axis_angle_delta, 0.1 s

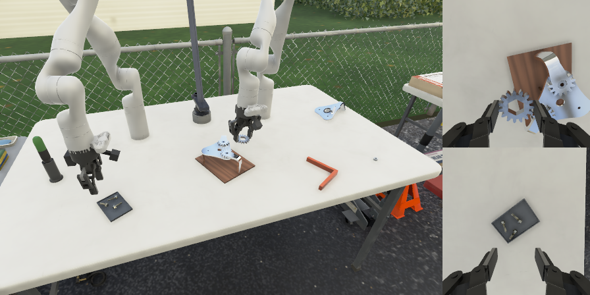R 507 -468 121, 0 0 -100, 98 -17 0, 61. L 392 80 120, -7 -3 -100, 17 -99 2, 55. Camera 1204 -267 679, -78 24 -58, 30 95 0

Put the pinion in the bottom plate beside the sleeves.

right position: -0.1 0.0 0.1; rotation: -0.64 -0.37 0.67 0.1
left position: -0.2 -5.0 0.5; rotation: -0.12 0.00 -0.99 10.9; gripper: 4.0
